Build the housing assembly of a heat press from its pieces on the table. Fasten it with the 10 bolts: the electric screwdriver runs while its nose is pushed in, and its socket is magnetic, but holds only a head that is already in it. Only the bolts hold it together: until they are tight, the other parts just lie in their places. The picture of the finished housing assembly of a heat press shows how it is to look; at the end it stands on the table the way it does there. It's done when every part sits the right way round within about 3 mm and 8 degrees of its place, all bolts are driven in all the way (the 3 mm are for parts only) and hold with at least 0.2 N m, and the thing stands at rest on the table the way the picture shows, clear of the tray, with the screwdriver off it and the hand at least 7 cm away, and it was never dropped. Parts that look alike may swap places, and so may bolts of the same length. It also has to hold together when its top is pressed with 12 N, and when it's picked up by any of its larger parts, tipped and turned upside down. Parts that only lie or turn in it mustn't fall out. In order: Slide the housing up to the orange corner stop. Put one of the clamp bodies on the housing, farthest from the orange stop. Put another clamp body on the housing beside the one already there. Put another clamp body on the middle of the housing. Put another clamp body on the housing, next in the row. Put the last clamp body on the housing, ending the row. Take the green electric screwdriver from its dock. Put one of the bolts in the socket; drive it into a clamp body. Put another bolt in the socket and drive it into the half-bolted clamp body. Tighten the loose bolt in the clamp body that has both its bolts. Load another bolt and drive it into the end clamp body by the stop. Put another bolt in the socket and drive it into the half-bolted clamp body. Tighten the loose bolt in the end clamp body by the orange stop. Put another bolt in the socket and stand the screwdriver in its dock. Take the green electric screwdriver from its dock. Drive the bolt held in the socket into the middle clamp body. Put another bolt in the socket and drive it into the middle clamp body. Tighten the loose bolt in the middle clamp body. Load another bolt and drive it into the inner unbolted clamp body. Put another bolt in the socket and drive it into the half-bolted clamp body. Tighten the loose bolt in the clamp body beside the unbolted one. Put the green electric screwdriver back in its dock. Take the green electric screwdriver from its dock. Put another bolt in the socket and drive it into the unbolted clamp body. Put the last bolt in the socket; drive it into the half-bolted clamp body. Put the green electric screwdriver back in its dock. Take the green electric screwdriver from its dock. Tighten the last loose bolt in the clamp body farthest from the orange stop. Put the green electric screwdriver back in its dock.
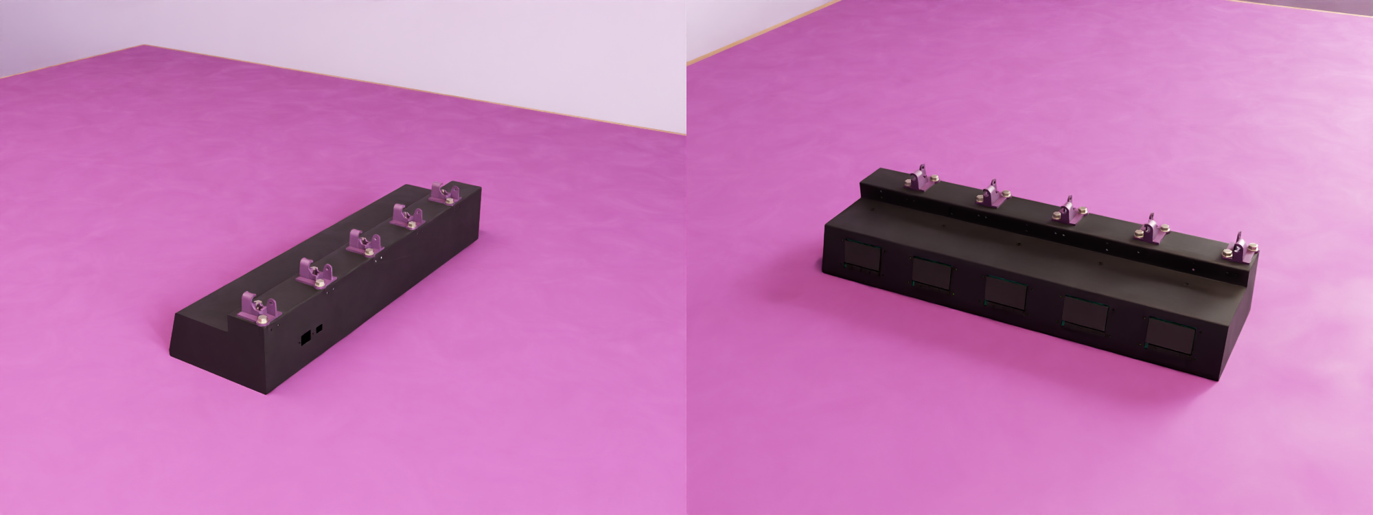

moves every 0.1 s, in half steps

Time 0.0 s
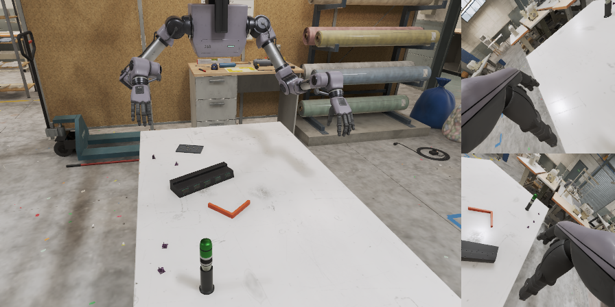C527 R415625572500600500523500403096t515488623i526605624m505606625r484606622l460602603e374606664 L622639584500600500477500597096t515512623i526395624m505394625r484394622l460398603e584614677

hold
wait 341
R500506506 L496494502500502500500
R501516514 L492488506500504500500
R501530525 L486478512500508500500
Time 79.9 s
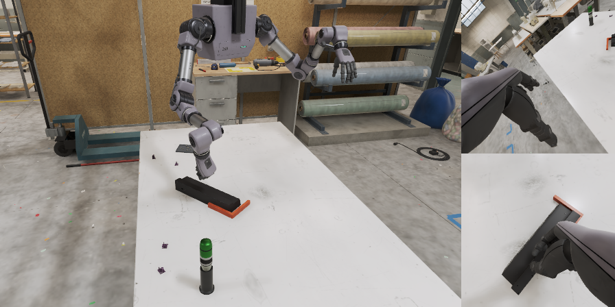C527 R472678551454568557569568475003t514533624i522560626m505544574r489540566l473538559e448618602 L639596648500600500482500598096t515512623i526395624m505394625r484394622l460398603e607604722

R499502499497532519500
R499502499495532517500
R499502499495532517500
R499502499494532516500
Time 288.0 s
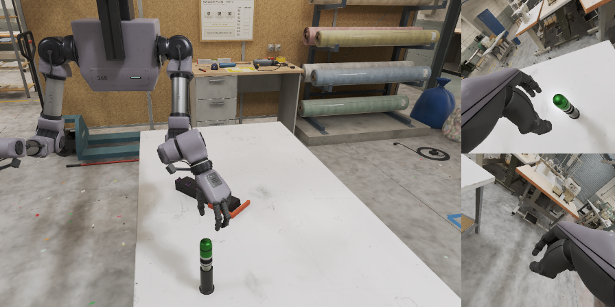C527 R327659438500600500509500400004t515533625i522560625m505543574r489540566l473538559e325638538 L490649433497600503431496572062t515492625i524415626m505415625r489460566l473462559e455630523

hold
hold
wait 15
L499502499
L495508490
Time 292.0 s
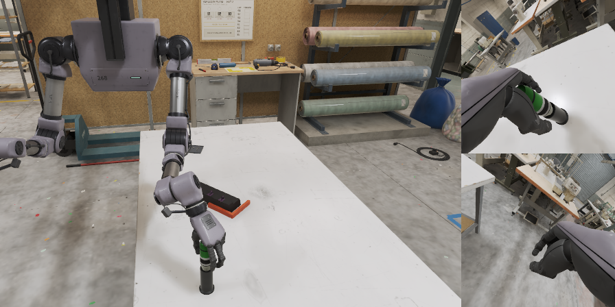C527 R327660438500600500509500400004t515533625i522560625m505543574r489540566l473538559e325638538 L487679425499600502432498573062t515492625i524415626m505415625r489460566l473462559e453630522

L500504500
L500504500
L500506500
L500506500
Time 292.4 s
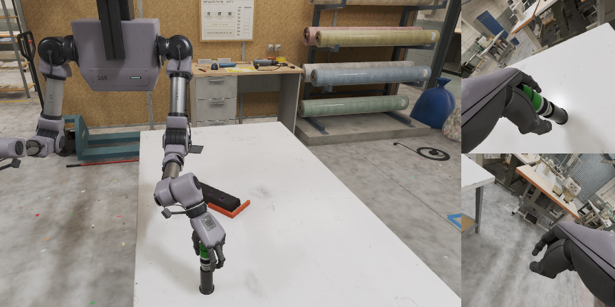C527 R327660438500600500509500400004t515533625i522560625m505543574r489540566l473538559e325638538 L487680425499600502431498573062t515492625i524415626m505415625r489460566l473462559e453630522

L500504500
L501504499
L500506497
L499506499
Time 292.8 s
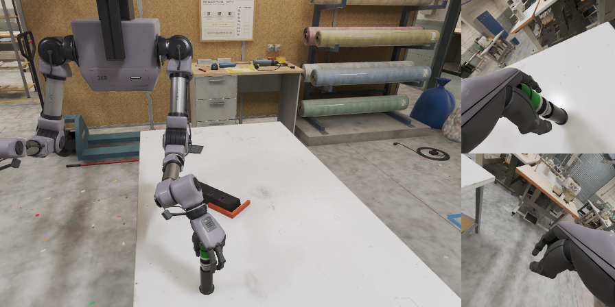C527 R327660438500600500509500400004t515533625i522560625m505543574r489540566l473538559e325638538 L487681425499600502432498573062t515492625i524415626m505415625r489460566l473462559e453630522

hold
L497508503
L499500501
hold
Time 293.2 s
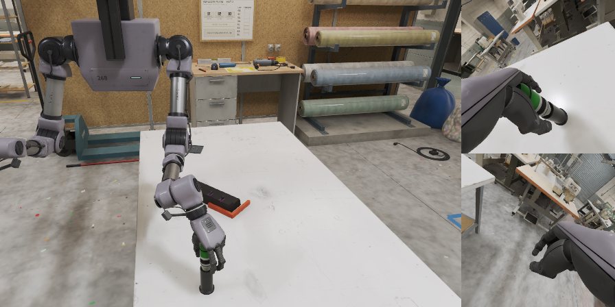C527 R327660438500600500509500400004t515533625i522560625m505543574r489540566l473538559e325638538 L487681425499600502432498573062t515492625i524415626m505415625r489460566l473462559e453630522

hold
hold
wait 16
L499500501
L497498503
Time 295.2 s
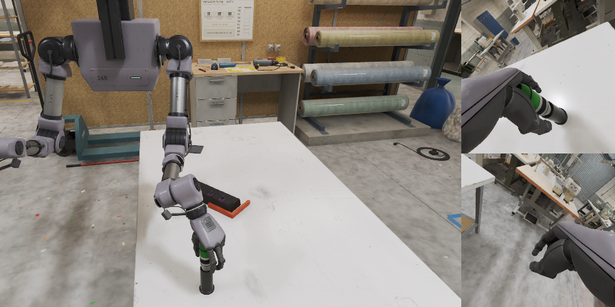C527 R327660438500600500509500400004t515533625i522560625m505543574r489540566l473538559e325638538 L487681425499600502432498573062t515492625i524415626m505415625r489460566l473462559e453630522

L496498504t500497500i500502500m500503500
Lt500494500i499506500m500507500
Lt500491500i499509500m500510500
Lt500489500i499511500m500511500
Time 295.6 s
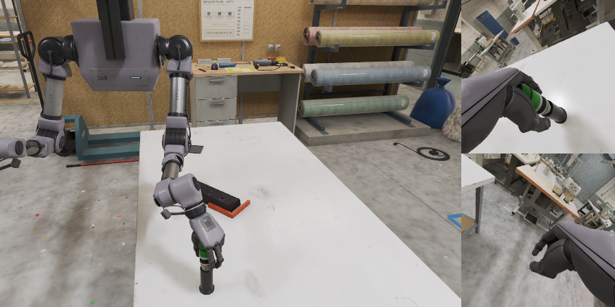C527 R327660438500600500509500400004t515533625i522560625m505543574r489540566l473538559e325638538 L486681426499600502432498573048t515485625i523422626m505423626r489460566l473462559e453630522

Lt500489500i499511500m500511500
Lt500490500i499511500m500511500
Lt500491500i499506500m500501500
Lt501493498i500505499m500505498
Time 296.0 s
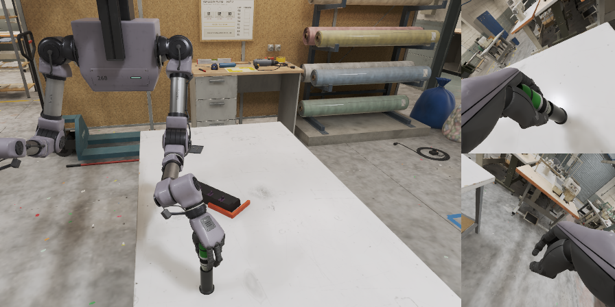C527 R327660438500600500509500400004t515533625i522560625m505543574r489540566l473538559e325638538 L486681425499600502432498573032t515477625i523430626m505429626r489460566l473462559e453630522

Lt502477492i499513496m500512494r500500497l500500498
Lt504463484i498521492m500520491
Lt504462483i498522492m500521491r500500497l500500497
Lt505460483i498524492m500523491r500500497
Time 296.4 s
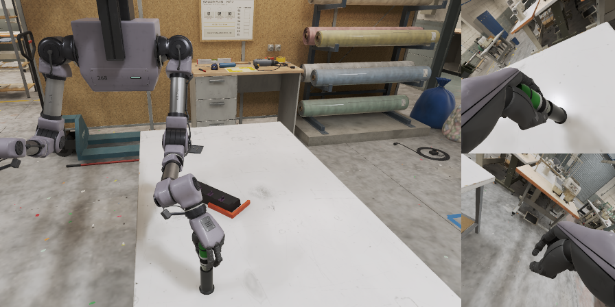C527 R327660438500600500509500400004t515533625i522560625m505543574r489540566l473538559e325638538 L486681425499600502432498573029t514474624i523430625m505431625r489460563l473462557e453630522

Ll500500498
Lt505461482r500500497l500500498
Lt505461483m500522491r500500497l500500498
Lt505464485i498522493m500520492l500499498
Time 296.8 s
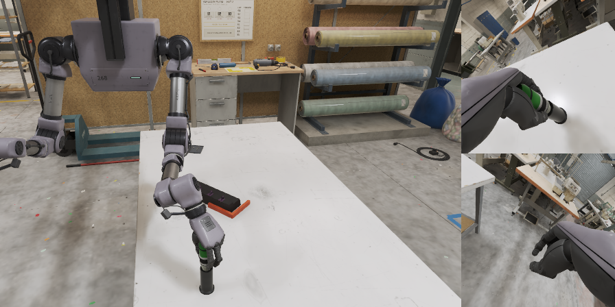C527 R327660438500600500509500400004t515533625i522560625m505543574r489540566l473538559e325638538 L486681425499600502432498573029t514475624i522431625m505431625r489460559l473462554e453630522

L500500500t505465486i498521493r500499497l500499498
Lt504467487i498520494m500519493l500499498
Lt504469488i498519494m500518493l500499498
Lt504470489m500517493r500499499
Lt504471490i499518495r500498499l500499499
Ll500499499
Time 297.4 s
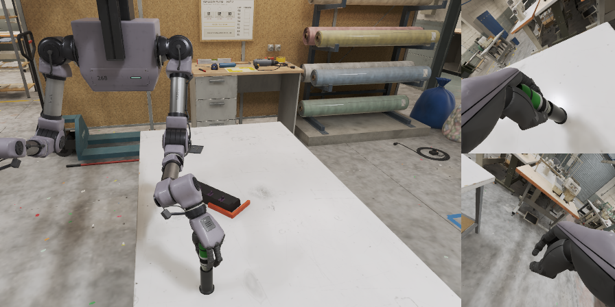C527 R327660438500600500509500400004t515533625i522560625m505543574r489540566l473538559e325638538 L486681425499600502432498573029t515475624i522431626m505431625r488458556l472460551e453630522

L499498501t504470489
L499494501
L499484501i498519494
L499470499t504468488m500518493
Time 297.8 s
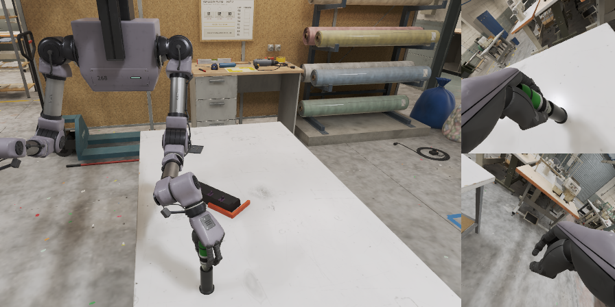C527 R327660438500600500509500400004t515533625i522560625m505543574r489540566l473538559e325638538 L486679426499600502432498573029t515475624i522431626m505431625r488457556l472460551e453630522

L499450499i498520494
L499434499
L499428499
L500426497i498519494
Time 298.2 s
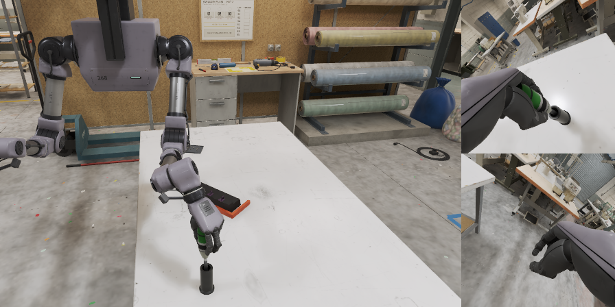C527 R327660438500600500509500400004t515533625i522560625m505543574r489540566l473538559e325638538 L486666426499600502432498573029t515475624i522431626m505431625r488457556l472460551e452630522

L501430499t503468488m500517493
L503436497t503469488
L503452500
L503466500
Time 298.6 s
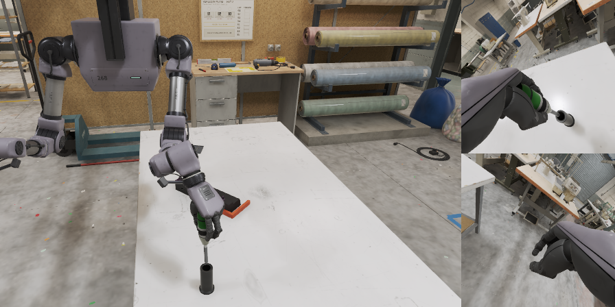C527 R327660438500600500509500400004t515533625i522560625m505543574r489540566l473538559e325638538 L486654426499600502432498573029t514475624i522431626m505431625r488457556l472460551e452628519

L503482500t504468488
hold
hold
L500498500
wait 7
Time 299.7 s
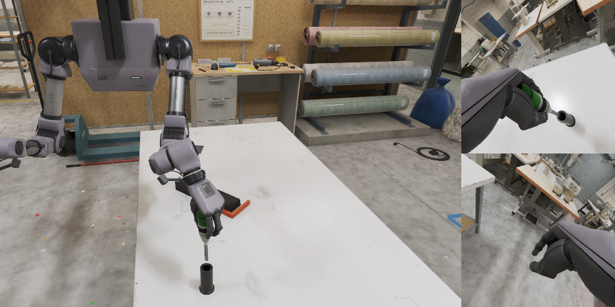C527 R327660438500600500509500400004t515533625i522560625m505543574r489540566l473538559e325638538 L486653426499600502432498573029t515475624i522431626m505431625r488457556l472460551e452628518

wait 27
Lt505468488
hold
hold
Lt504468488
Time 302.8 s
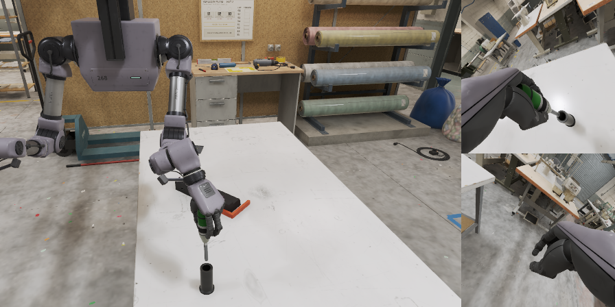C527 R327660438500600500509500400004t515533625i522560625m505543574r489540566l473538559e325638538 L486653426499600502432498573029t515475624i522431626m505432625r488457556l472460551e452628518

Lt504466487i498520494m500518493
Lt504465486i498521493
Lm500518492
Lt503466487i498520493
Lt503467488m500517493
Lt503468488i499519494
hold
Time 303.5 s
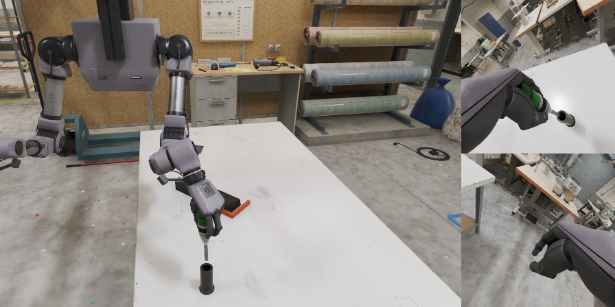C527 R327660438500600500509500400004t515533625i522560625m505543574r489540566l473538559e325638538 L486653426499600502432498573029t515476624i522431625m505432625r488457556l472460551e452628518

Lt504469489
Li499518495m500516494
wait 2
Lt503470489
Lt503471490i499517494
Lt503472491i499517495m500515494
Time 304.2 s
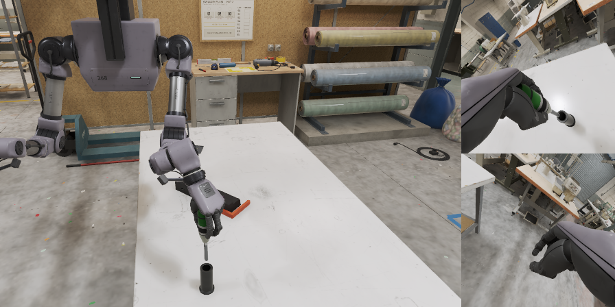C527 R327660438500600500509500400004t515533625i522560625m505543574r489540566l473538559e325638538 L486653426499600502432498573029t515475624i522431626m505432626r488457556l472460551e452628518

hold
hold
hold
Lt504469489i499518494m500516493
Lt504467488i499519494m500517493
Lt504465487m500518493
Lt505464486i498520493m500518492
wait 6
Lt504466487
Li499519494m500517493
Rt500499500i500502501
Rt499490502i501513503
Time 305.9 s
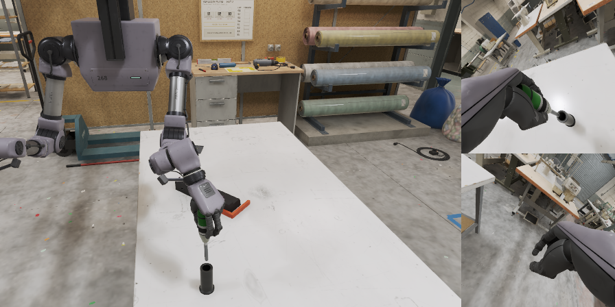C527 R327660438500600500509500400005t515532625i522561626m505543574r489540566l473538559e325638538 L486653426499600502432498573029t514476624i522432625m505432625r488457556l472460551e452628518

Rt500474502i503529503
Rt500462499i504538499
Rt501465497i503531496
hold
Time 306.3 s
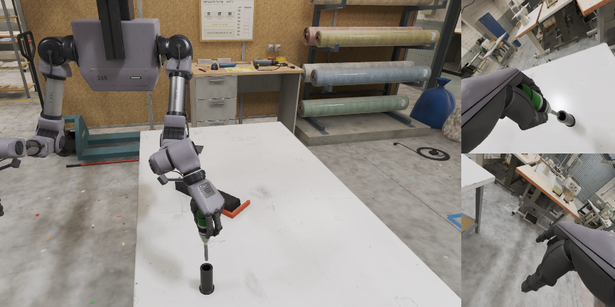C527 R327660438500600500509500400064t515493624i526602626m505543574r489540566l473538559e325638538 L486653426499600502432498573029t514476624i522432625m505432625r488457556l472460551e452628518

hold
hold
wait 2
Lt505466487
hold
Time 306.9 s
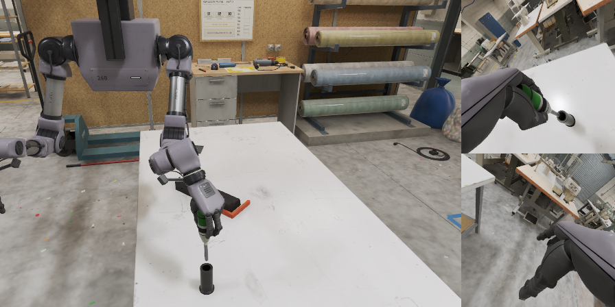C527 R327660438500600500509500400071t515488623i526605625m505543574r489540566l473538559e325638538 L486653426499600502432498573029t515476624i522432625m505432625r488457556l472460551e452628518

R501500501500498500500t500509502i500497501 L499496499500502500500
R503502508500494500500t500512502i500493501 L494492497499506501500
R508506518500488500500t500514501i499490501 L486490498496514502500
R511510529497482500500t500512496i499490500 L477488496494522503500
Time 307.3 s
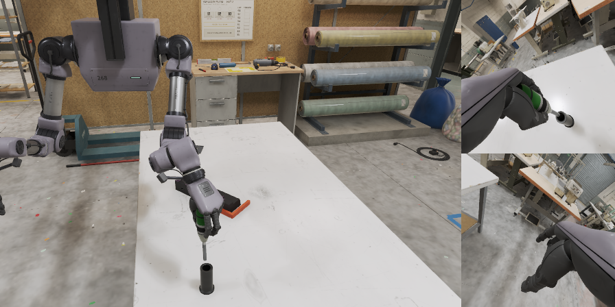C527 R328660440500600500513500401056t515499625i525597626m505543574r489540566l473538559e324638540 L485652425499600501435499576029t515476624i522432625m505432625r488457556l472460551e451628519

R515512537497478500500t500510492i499491498 L473484494494528503500
R518514543499474499500t500509488i499490493 L470478492492534503500
R519512544499472499500t500509487i499490488 L470476492492536503500
R521512546499472501500t500510491i500490486 L468476493492534503500
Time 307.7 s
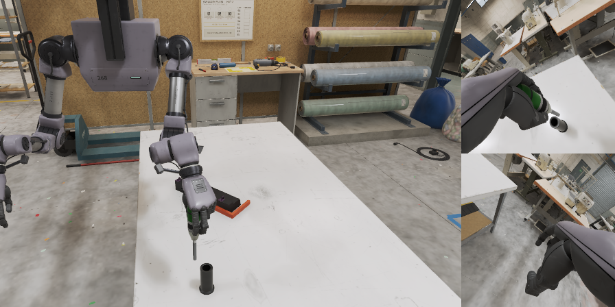C527 R331663449500600499531499405035t516513613i524583619m505543574r489540566l473538559e320638549 L478648424496600496455502590029t515476624i522432625m505432625r488457556l472460551e451629520

R519512544499472501500t500510496i500491491 L468476493493534505500
R519512544499472499500t500510499i499491496 L467478492492536506500
R516512544499472499500t500510500i499490499 L468476490490536505500
R516512544499472499500t500510500i499489500 L470478492492534503500
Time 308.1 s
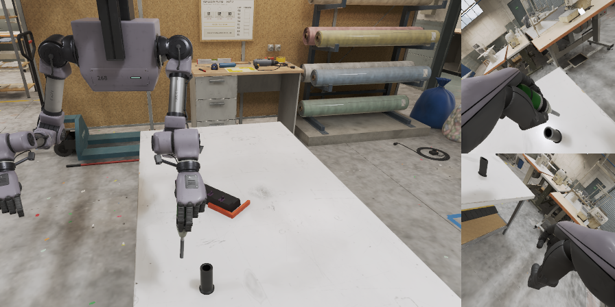C527 R335665459499600497550498414017t516525609i523571610m505543574r489540566l473538559e316637558 L471644422492599492480506598029t515476624i522432625m505432625r488457556l472460551e452629521

R518514543499472499500t500506500i499489500 L470476492493534505500
R516514542500472500500 L468478490492534506500t504466487
R518514543500472500500t500502499i500495499 L468478490490536505500
R518514543499472499500t500504500i500496500 L470480492492536503500
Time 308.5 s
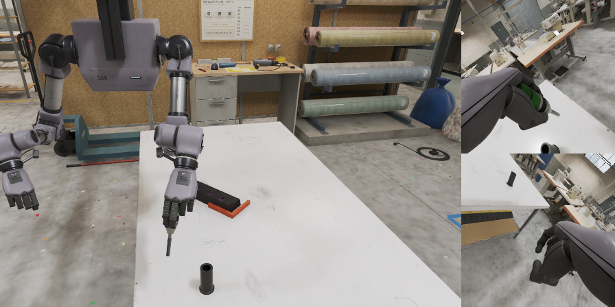C527 R339668468500600496567497426005t516532609i522560610m505543574r489540566l473538559e313635565 L464639420486598489506512599029t515476624i522432625m505432625r488457556l472460551e454629520

R518514543499472499500t500500498i499493497m500500499r500500499 L470478492493536505500
R516512542497472500500t501509494i499485492m500500497r500500497l500500498 L470478492493534505500
R516510539499472501500t503518489i499481486 L471480493493534505500
R515512543500472500500t502517492i499487491m500500497r500500497l500500497 L470478492492536506500
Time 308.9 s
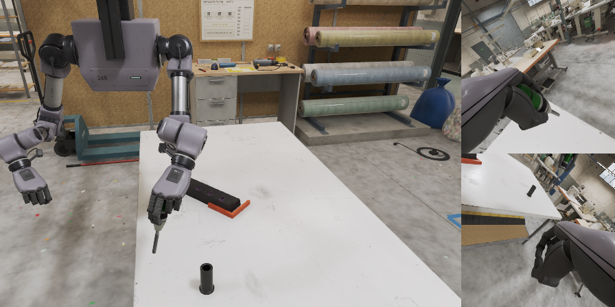C527 R343671477500600494582496442000t516538604i521549605m505543572r489540563l473538558e311633571 L457635418481597488531518593029t515476624i522432625m505432625r488457556l472460551e457627517

R516512542499472499500t500498503i501508505m500500503r500500503l500500502 L471478490492534506500
R516514542499472499500m500500503 L471480490492534503500
R519514541500472500500t499496504r500500503 L470482489492536503500
R519514541500472500500 L470480489493536505500
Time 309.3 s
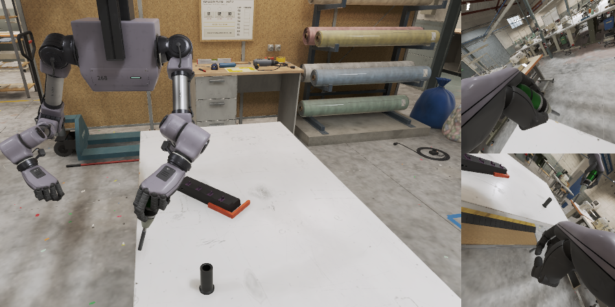C527 R346674487502600493592496461000t516537607i522556609m505543574r489540566l473538559e310632576 L450631416475596488554524581029t515476624i522432625m505432625r488457556l472460551e460623512

R519514541499472499500i500501500 L471476487493534505500
R516516544499472499500 L470476489492534506500
R516514544499472501500 L468480493490534505500
R518514546499472501500 L468478493492536503500
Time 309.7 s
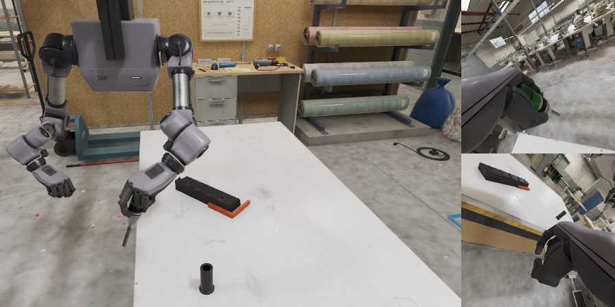C527 R350677496503600492598496481000t515536609i522557610m505543574r489540566l473538560e314632581 L443627414468594489572531562029t515476624i522432625m505432625r488457556l472460551e462618506

R518514546500472500500t500500499 L468478493493534505500
R518514546500472500500 L468476490493534505500
R518514546500472500500 L470478492492534503500
R518514543499472499500 L471476490492534503500
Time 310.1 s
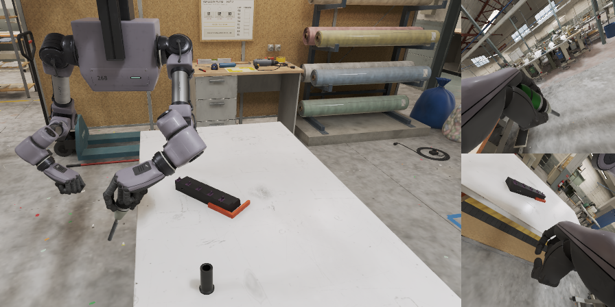C527 R354680506504600492600496502000t515536608i522557610m505543574r489540566l473538560e320632586 L436623413464593493584536540029t515476624i522432625m505432625r488457556l472460551e461610499

R515514543499472501500 L468478490493534505500
R513514542499472501500 L465478488493534505500
R516514539500474500500 L470478489492534503500
R516512536500476500500 L474480490493530502500
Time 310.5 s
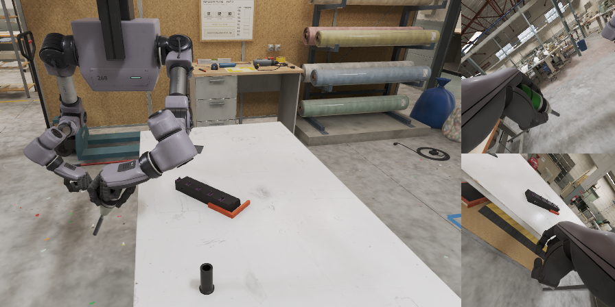C527 R357683516506599492597496523000t515536608i522557610m505543574r489540566l473538560e329633590 L428618411460591498590540514029t515476624i522432625m505432625r488457556l472460551e459598490

R514508529500480500500 L480484493496524502500
R508506521500488500500 L487488494496516502500
R502504510500494500500 L493492496496510502500
R502502504500496500500
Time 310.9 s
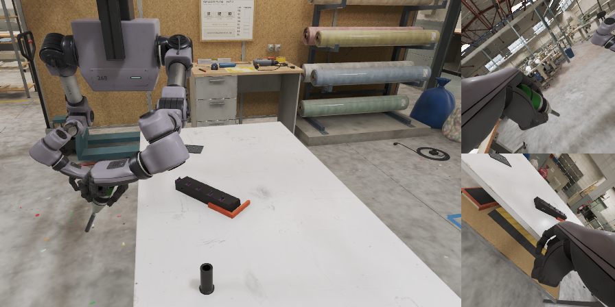C527 R359685521507599492594496533000t515536608i522557610m505543574r489540566l473538560e335632592 L425616410458591500591542500029t515476624i522432625m505432625r488457556l472460551e458588485

hold
L501496499
hold
hold
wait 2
